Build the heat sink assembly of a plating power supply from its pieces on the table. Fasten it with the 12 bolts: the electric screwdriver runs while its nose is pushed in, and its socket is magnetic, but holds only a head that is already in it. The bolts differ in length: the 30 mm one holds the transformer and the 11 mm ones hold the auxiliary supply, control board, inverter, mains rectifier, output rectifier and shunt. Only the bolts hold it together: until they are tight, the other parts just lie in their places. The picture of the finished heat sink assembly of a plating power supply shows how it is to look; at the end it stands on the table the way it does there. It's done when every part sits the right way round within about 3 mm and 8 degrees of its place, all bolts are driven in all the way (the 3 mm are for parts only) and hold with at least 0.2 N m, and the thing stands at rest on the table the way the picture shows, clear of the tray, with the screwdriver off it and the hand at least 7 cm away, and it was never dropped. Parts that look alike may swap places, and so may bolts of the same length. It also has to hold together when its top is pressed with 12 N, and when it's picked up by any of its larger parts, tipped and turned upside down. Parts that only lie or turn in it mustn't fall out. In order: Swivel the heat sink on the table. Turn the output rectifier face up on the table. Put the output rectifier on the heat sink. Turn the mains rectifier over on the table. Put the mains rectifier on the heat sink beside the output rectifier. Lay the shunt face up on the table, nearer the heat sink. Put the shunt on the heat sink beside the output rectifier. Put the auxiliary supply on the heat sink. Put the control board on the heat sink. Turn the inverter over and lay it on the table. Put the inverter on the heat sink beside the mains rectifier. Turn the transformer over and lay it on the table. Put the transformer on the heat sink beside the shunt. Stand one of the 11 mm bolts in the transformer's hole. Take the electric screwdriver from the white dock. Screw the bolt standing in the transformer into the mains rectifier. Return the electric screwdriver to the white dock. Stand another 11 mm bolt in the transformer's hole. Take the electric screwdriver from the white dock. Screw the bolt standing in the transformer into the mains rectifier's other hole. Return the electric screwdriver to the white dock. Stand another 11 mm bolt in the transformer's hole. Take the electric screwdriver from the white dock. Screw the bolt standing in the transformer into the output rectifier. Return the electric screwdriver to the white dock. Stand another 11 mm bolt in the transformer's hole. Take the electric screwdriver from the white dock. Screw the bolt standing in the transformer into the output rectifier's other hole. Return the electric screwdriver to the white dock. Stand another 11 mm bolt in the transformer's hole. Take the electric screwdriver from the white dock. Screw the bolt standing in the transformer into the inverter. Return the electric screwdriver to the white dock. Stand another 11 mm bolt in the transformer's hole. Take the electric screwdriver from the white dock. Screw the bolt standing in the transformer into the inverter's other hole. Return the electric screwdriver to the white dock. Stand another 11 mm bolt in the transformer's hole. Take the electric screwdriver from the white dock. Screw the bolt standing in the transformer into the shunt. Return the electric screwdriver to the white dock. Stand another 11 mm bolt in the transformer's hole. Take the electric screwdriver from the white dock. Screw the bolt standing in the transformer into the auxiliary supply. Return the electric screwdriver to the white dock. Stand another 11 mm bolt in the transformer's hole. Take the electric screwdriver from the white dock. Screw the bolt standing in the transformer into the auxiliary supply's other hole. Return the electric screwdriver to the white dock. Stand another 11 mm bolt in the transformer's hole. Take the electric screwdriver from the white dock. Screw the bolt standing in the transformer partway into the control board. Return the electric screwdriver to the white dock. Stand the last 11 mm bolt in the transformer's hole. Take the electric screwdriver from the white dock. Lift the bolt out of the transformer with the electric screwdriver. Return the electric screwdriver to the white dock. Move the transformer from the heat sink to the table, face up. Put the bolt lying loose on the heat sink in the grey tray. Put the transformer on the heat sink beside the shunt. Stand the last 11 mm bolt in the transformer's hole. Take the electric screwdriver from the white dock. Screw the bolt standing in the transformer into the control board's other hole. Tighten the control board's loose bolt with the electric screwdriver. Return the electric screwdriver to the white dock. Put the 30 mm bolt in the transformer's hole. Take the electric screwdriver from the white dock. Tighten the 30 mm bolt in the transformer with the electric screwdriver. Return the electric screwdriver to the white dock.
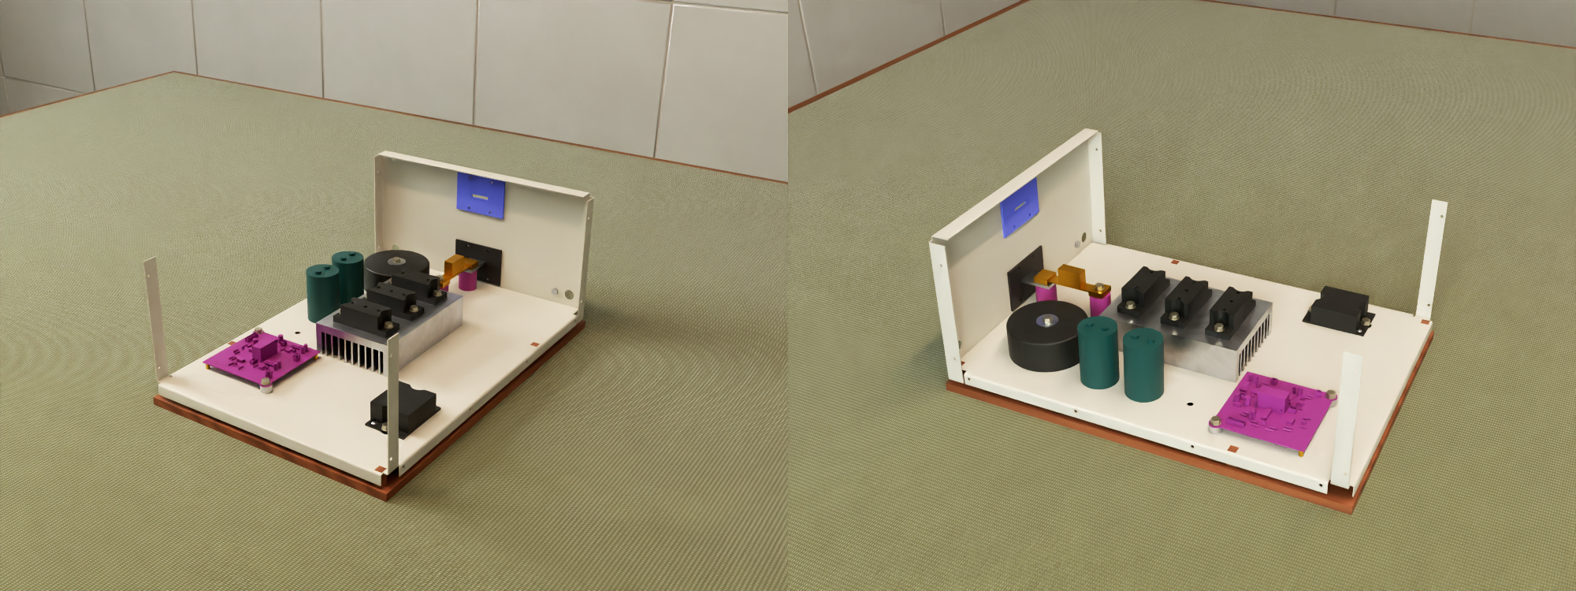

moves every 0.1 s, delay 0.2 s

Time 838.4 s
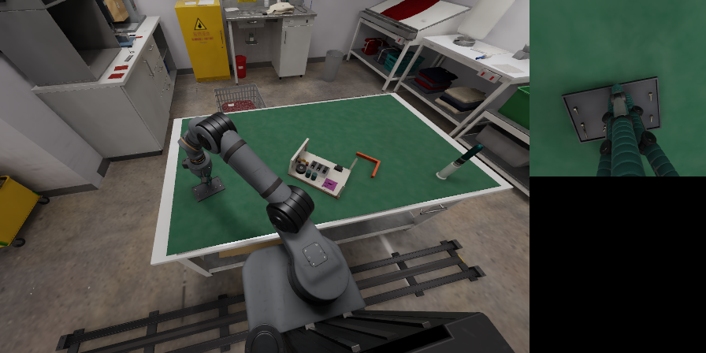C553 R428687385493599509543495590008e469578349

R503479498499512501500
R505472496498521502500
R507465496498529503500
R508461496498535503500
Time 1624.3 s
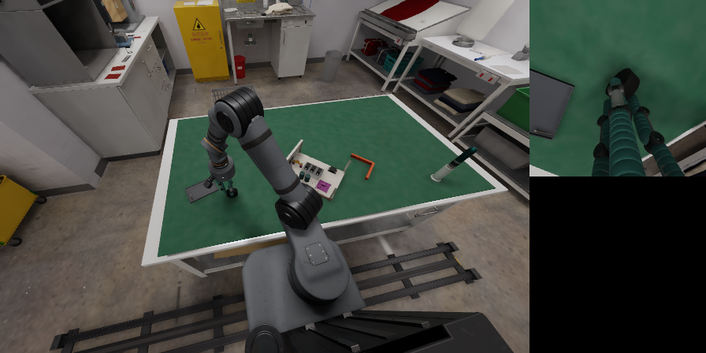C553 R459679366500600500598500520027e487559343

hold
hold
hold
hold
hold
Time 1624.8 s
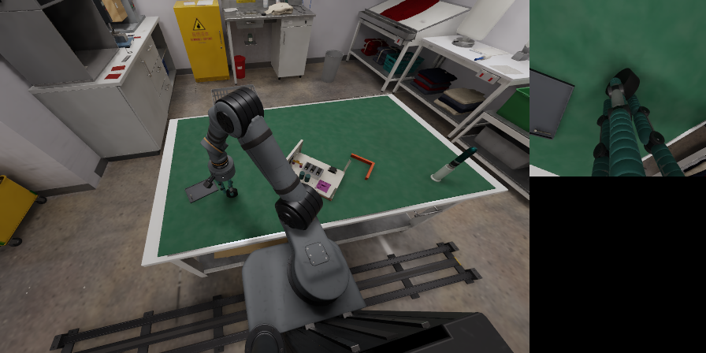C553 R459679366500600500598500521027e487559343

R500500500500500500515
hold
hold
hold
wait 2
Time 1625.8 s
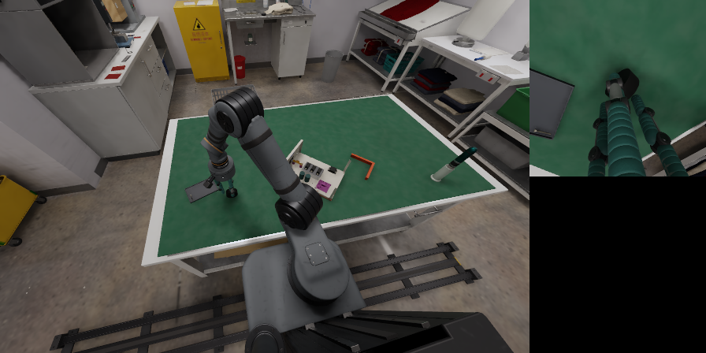C553 R459679366500600500598500521042e487559343

R500493500
R500491500
R500489501500500500528
R500487500
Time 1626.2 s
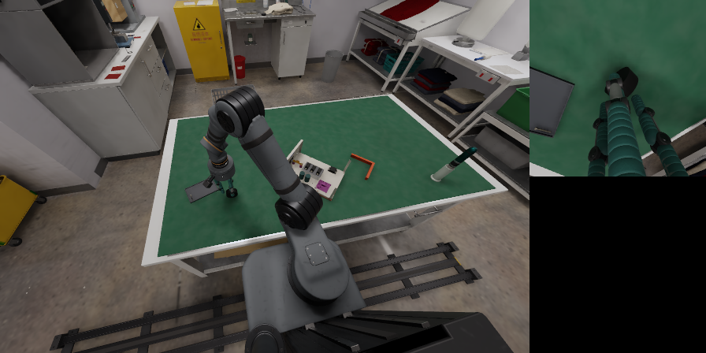C553 R459677366500600500598500520042e488558342

R500486500
R500488500
R500490500
R500493500
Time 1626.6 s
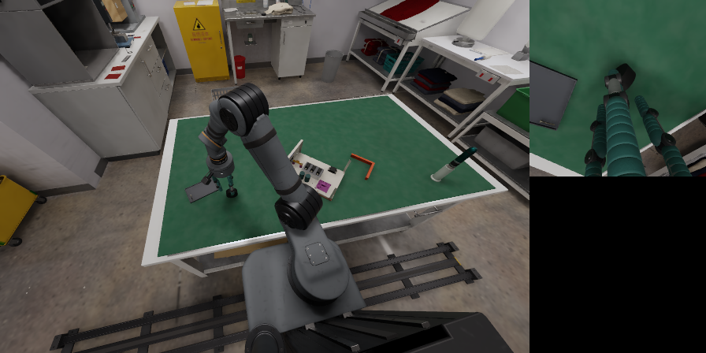C553 R459671366500600500598500521058e490555340

R500496500
hold
hold
hold
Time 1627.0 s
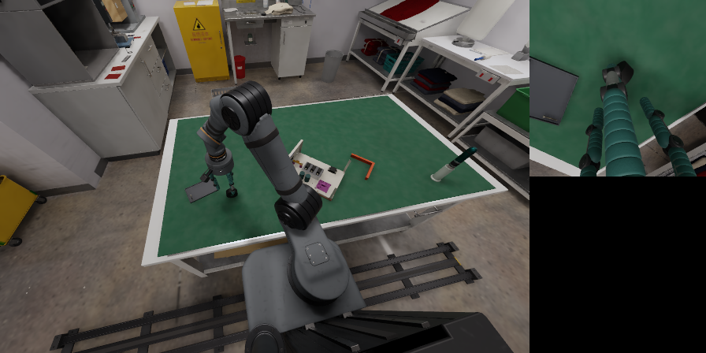C553 R459668366500600500598500521070e492554339

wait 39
R500500500500498500509
R501501499500493500500
R501502499500486500500
R502504498500477500500
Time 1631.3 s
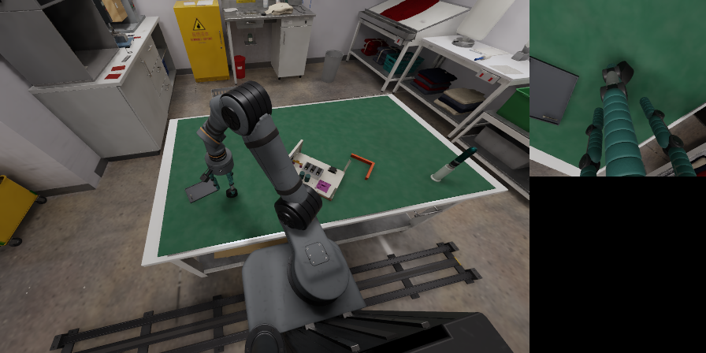C553 R459668366500600500598500522072e492554339

R502506497500469500500
R503506497500464500500
R503506497500461500500
R503506496499460500500
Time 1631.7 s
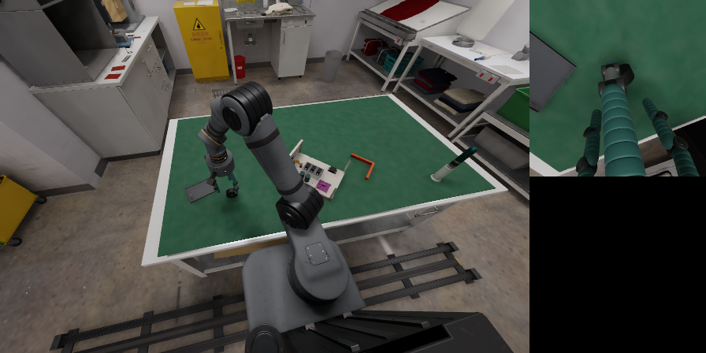C553 R460670365500600500585500553079e492554339

R503506496499461500500
R503506497500461500500
R503506497500462500500
R502506497500465500500
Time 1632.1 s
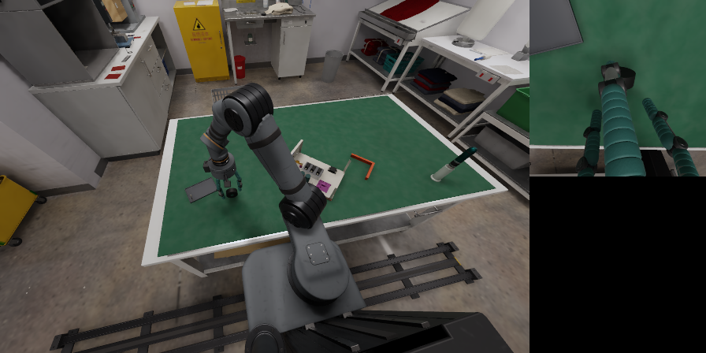C553 R461672364500600499541501591079e493555339

R502505498500472500500
R502503498500481500500
R501501499500489500500
R500500499500495500500
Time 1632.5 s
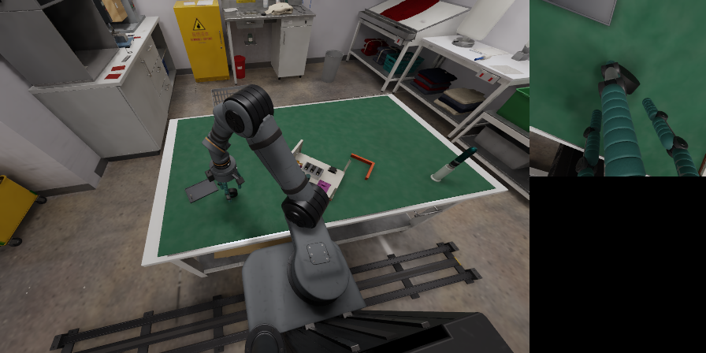C553 R462675362500600500489500599079e493556340

hold
hold
hold
hold
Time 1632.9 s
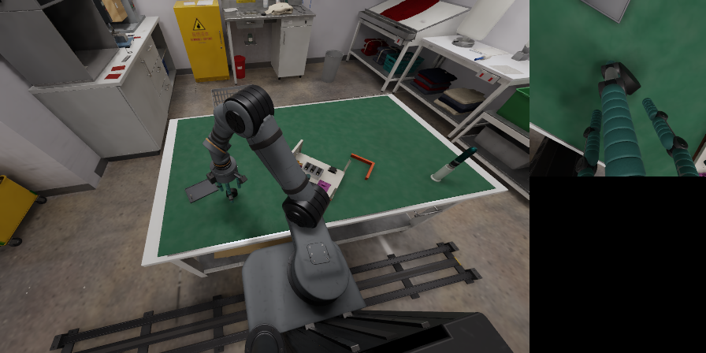C553 R463675362500600500479500598079e493556340

hold
R500501500
R500504500
R500508500500499500500
R500513500500498500500
R500516499500498500500
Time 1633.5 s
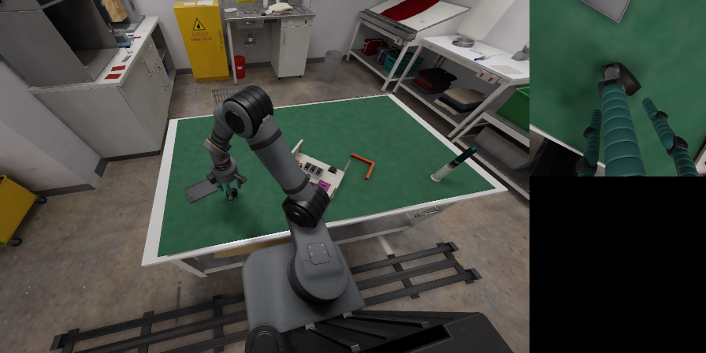C553 R463677362500600500479500598079e493557340

R500515500500498500500
R501512500
R501507500
R500504500500500500477
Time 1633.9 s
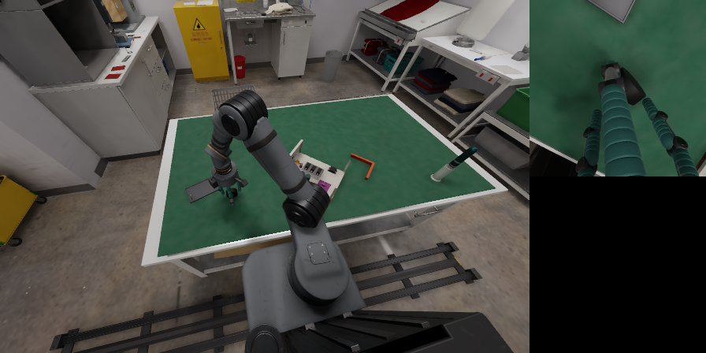C553 R463682362501600500476501597079e490560342

R500502500
R500501500
R500501500
hold
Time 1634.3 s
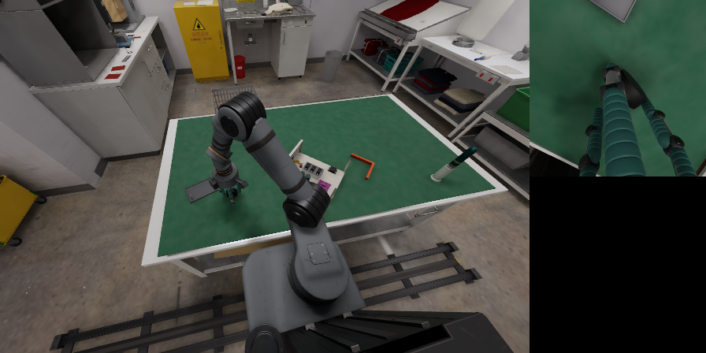C553 R463685362500600500476500597067e489562343

hold
hold
hold
hold
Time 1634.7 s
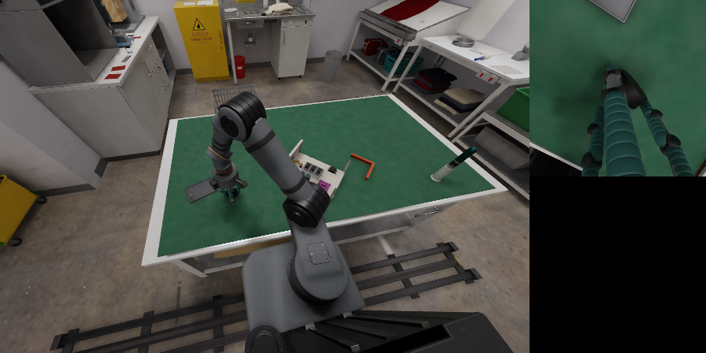C553 R463685362500600500476500597064e489562343

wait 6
R500499500
R500496500
R500491500500501500500
R500486500500504500500
R501485500500510500500
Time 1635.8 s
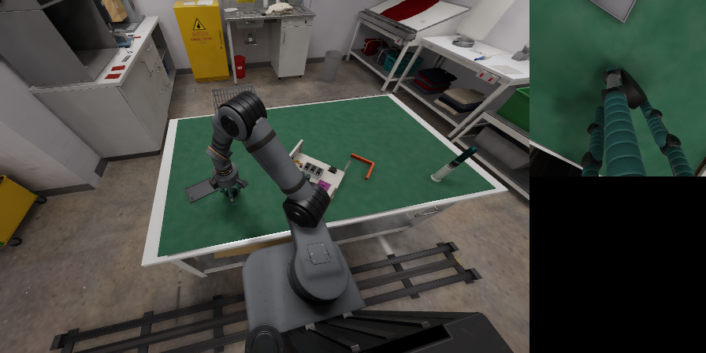C553 R463683362500600500476500597064e489561343

R503488501500518500500
R504493502500526500500
R504497502500533500500
R505499502499537503500
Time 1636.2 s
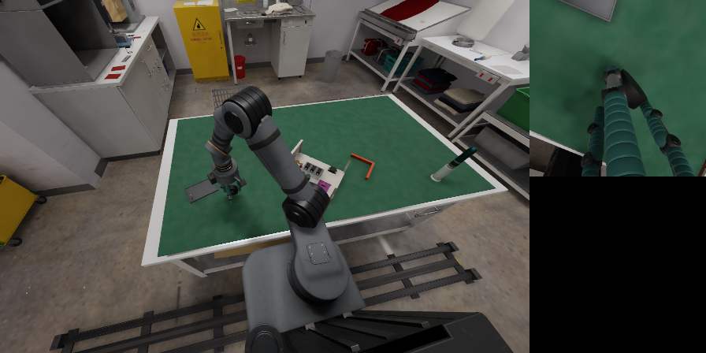C553 R464678362500600500497500600064e492558341

R505500502499537507500
R506499502498533512500
R505499502497528515500
R504499502496525517500e542503502
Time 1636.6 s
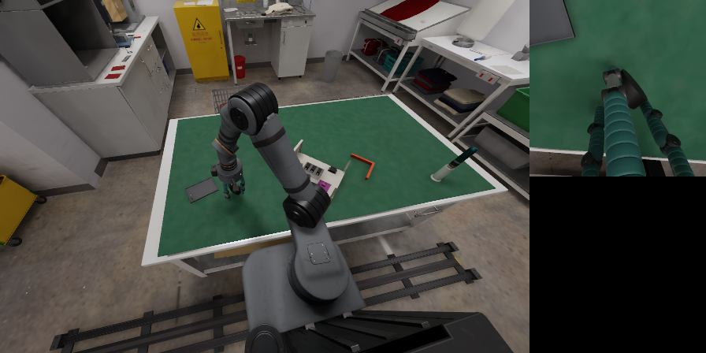C553 R466678363493600500549504587064e495556341

R504499502495523518500
R504497502494520518500
R503497502493519519500
R503498500491520522500e547522493
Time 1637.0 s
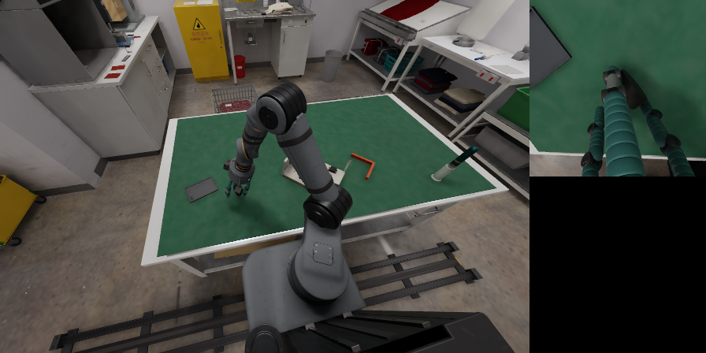C553 R467677364469595501575523562064e511556342

R503497500489521525500
R503495503486521528500
R503495503485519531500
R501495504486516533500
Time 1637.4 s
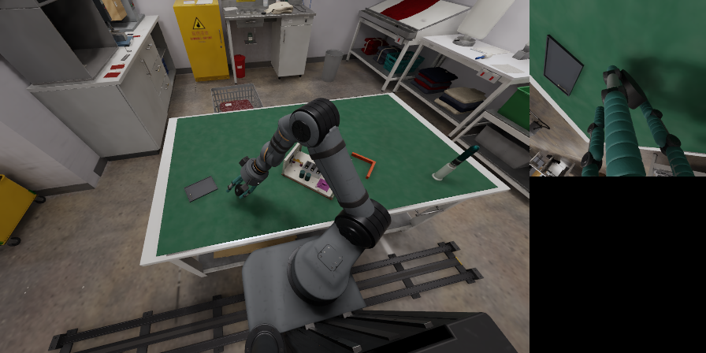C553 R469674364441581502577556530064e530563339

R499495505487511534500
R494498505491506533500
R491502505496503531500
R489508503499502524500
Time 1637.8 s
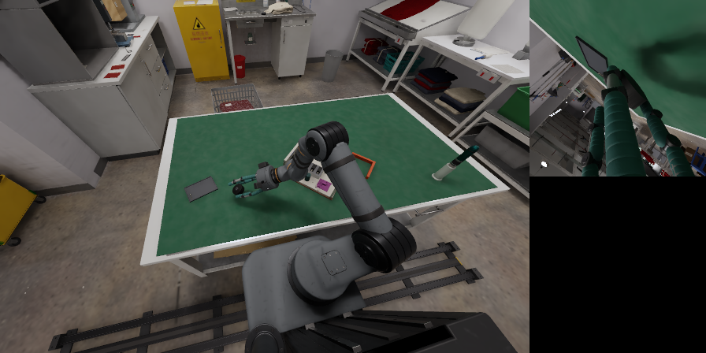C553 R469673366411545505546589501064e543581343

R490512501501501517500
R492514500501500510500
R496513500
R498509500500500501500
